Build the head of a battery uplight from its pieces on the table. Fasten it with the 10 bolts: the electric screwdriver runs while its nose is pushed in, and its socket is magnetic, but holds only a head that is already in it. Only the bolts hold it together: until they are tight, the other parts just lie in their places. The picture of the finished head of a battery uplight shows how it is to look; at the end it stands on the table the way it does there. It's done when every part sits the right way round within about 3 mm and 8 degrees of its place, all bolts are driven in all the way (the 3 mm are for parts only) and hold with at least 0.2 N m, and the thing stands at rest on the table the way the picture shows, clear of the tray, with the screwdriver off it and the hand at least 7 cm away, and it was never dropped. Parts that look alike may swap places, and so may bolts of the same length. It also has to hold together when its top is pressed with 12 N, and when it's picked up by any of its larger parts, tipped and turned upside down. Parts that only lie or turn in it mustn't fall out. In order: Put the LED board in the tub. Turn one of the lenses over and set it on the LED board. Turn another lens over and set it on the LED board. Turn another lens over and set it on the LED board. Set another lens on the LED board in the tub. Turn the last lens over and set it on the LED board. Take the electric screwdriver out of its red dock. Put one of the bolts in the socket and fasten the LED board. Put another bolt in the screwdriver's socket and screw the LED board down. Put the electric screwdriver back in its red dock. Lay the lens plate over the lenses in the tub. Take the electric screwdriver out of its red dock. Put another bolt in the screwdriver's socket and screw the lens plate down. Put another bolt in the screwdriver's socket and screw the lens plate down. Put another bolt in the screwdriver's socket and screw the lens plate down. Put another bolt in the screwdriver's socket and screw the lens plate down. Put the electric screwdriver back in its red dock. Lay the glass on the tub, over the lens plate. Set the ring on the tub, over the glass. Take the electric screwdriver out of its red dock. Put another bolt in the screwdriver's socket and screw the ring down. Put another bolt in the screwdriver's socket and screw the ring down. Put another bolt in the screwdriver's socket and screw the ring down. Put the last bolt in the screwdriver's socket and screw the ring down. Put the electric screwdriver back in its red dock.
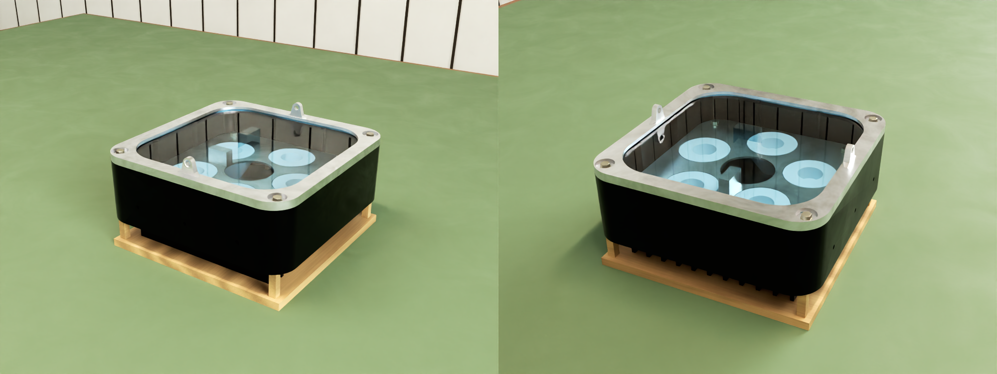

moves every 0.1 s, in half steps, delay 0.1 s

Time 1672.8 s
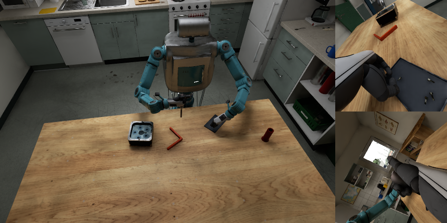C548 R524702470565470570575511435000t567595579i521531571m505532562e446742513 L579779464493598518589497546005t517467606i518439608m506456574e635737527

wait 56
L500502500
L500506502
L497510505
L496518507500500502500
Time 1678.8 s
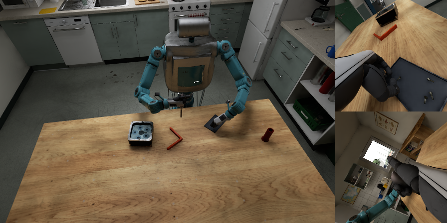C548 R524702470565470570575511435000t567595579i521531571m505532562e446742513 L579780464493598518589497546005t518467606i518439608m506456574e635737528

L496524507
L497524505
L499520504
L500514500
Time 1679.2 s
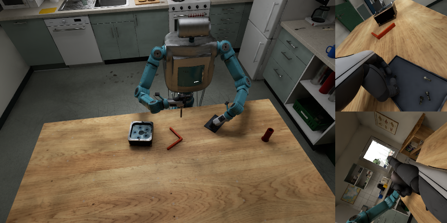C548 R524702470565470570575511435000t567595579i521531571m505532562e446742513 L578785465493598518589498546005t518467606i518439608m506456574e634739529

hold
L500502500
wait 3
Lt500501500
hold
L500502500
Li499499500
L500504500
Lt500499500i500501501
Li500501500
